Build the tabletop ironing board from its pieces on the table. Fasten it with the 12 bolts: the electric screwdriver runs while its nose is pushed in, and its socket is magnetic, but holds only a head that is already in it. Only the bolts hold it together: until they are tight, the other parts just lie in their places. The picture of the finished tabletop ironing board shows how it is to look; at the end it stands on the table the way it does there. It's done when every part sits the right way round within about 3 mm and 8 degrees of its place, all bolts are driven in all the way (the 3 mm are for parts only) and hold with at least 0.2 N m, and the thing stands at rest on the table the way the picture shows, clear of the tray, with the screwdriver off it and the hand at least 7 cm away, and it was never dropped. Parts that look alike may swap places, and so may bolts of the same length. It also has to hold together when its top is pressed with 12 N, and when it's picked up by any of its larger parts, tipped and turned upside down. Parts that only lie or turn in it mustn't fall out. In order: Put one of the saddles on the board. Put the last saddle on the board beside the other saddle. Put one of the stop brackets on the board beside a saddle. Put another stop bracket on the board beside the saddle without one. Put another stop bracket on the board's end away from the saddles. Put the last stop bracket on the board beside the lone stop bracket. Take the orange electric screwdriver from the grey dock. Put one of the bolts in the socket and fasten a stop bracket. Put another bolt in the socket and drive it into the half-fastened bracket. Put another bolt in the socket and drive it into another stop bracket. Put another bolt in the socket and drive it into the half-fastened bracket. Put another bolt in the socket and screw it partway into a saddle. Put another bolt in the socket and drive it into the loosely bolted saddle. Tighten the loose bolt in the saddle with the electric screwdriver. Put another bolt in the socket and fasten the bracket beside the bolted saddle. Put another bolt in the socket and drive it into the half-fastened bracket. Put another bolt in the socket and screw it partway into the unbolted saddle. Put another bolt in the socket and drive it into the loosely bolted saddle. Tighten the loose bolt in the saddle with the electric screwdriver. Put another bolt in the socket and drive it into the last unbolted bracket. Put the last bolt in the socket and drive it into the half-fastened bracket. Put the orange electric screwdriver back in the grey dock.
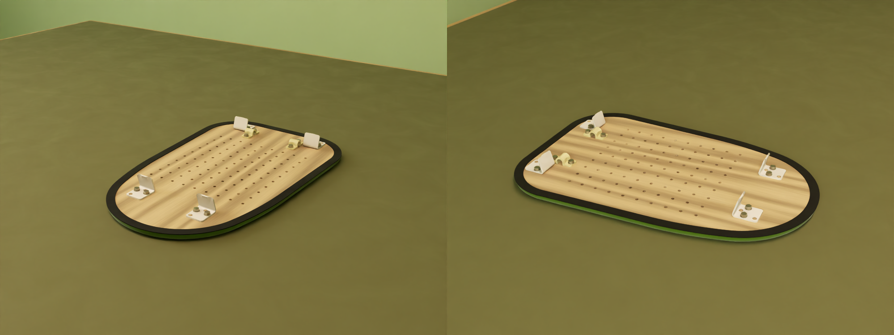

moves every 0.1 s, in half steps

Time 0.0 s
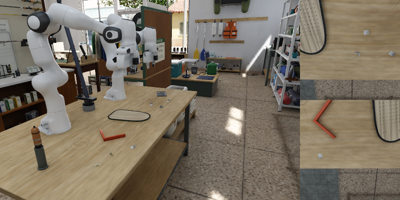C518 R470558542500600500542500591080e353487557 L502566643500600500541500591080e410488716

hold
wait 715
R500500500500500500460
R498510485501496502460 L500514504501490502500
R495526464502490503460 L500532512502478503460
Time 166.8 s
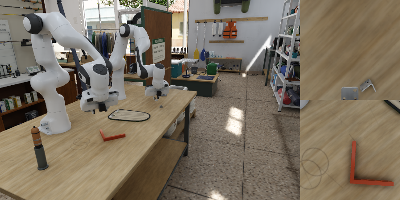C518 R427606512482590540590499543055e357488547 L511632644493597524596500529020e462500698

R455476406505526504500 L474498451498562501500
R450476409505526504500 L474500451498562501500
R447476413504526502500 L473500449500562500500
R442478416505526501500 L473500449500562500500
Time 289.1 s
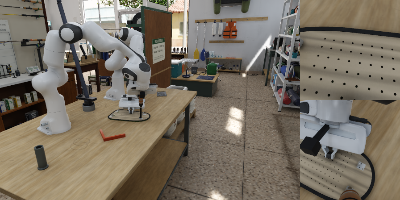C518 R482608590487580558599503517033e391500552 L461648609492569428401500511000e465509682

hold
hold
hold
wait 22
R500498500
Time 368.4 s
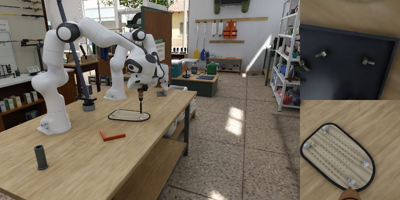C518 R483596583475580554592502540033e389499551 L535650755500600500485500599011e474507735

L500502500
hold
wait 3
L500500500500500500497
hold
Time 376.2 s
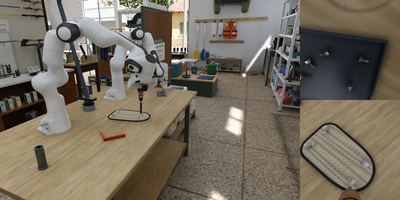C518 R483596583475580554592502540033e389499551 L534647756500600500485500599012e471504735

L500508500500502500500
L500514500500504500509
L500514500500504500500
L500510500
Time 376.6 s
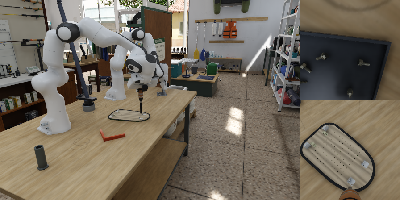C518 R483596583475580554592502540033e389499551 L534649756500600500488500599011e473506735

L502506499500500500497
L500506500
L500504500500500500503
L500504500
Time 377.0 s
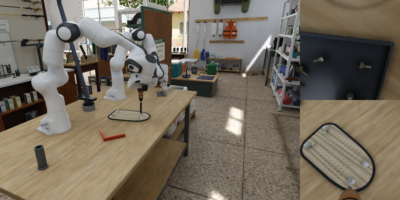C518 R483596583475580554592502540033e389499551 L534650756500600500488500599005e474507736

L500502500
hold
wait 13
L500500500500500500497
hold
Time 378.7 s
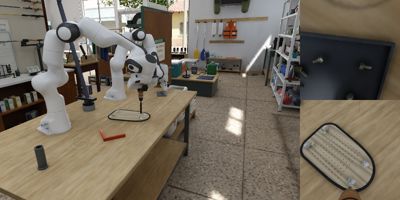C518 R483596583475580554592502540033e389499551 L534651756500600500488500599007e474507736

hold
hold
hold
hold
L500502500
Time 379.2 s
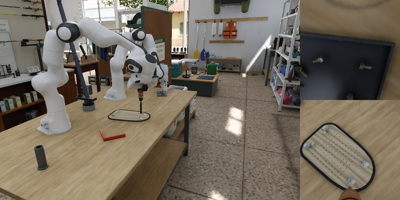C518 R483596583475580554592502540033e389499551 L534651756500600500488500599002e474507736

hold
L500504500
hold
L500506500
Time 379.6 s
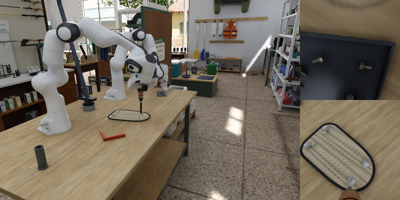C518 R483596583475580554592502540033e389499551 L534651756500600500488500599002e474507736

hold
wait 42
R500496500 L497504499
R500482500 L497486499
R499464503 L496462498
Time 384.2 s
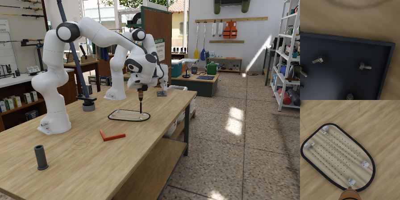C518 R482595583475580554592502540033e389498551 L534650755500600500488500599002e473506735

R496444516 L493438476499496505500
R492432535 L483432450499492514500
R487430554499500498500 L472442424497488523500
R485432562 L465456407495486528500
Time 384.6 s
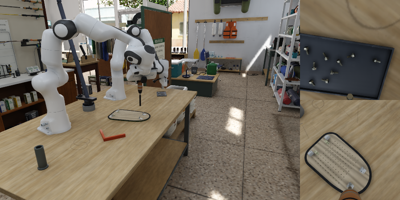C518 R481583588475581554592502540033e383495554 L531638749494600499484500599002e463498729

R483436563499500498500 L462466397493486532500
R484438560 L461468396493486532500
R484446553 L461470396491484533500
R487456542501502497500 L460472391490484531500
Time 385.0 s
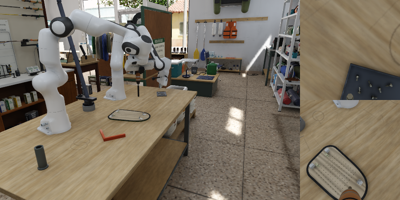C518 R477569603476581553592501540033e376492557 L522630725471595491471500596002e457494722

R491468533 L461472393489484532500
R495476524 L461472393489484532500
R499488510 L461472393486484531500
R499494503 L460474391485484530500
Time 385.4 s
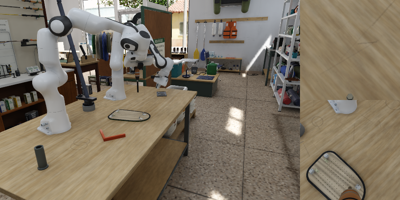C518 R476564608477582553592500539033e374491559 L514625702453586479459499591002e456494718

L462476390485484530500
L461478393485484530500
L461478393482484529500
L462478395482484529500
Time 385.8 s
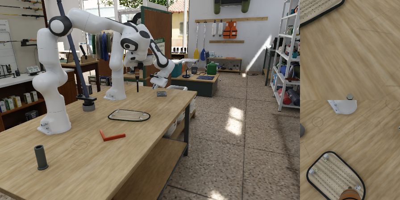C518 R476564608477581553592500539033e374491559 L506620680440572465449499586002e457494715

L461480393480484530500
L461482393479482528500e521512492
L463484392478482526500
L465486391477482525500
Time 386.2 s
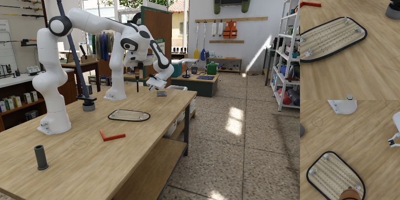C518 R476564608477581553592500539033e374491559 L498616657433553448438499579002e461496712

L464488389477482525500
L463488392477482525500
L462490395477484525500
L464492398478484522500
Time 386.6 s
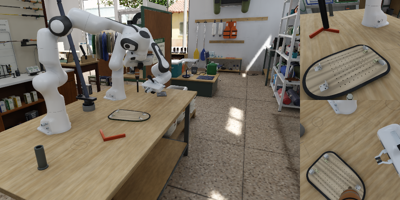C518 R476564608477581553592500539033e374491559 L490614634432532433430499571002e466500708

L464496405480484518500
L464496417483486514500
L463496429487492510500
L465498439491494505500
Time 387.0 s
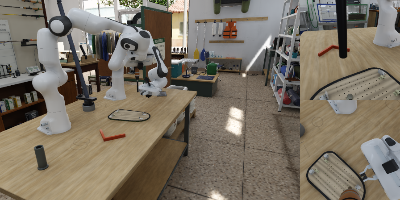C518 R476564608477581553592500539033e374491559 L483613618436517425424499565002e471504704

L468498452
L474500467
L486500483
L494500494
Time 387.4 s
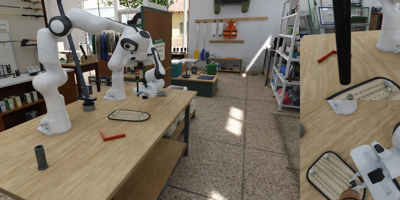C518 R476564608477581553592500539033e374491559 L477613609437514424423500564002e471505701

L500500500
hold
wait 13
R501500502
R501506506
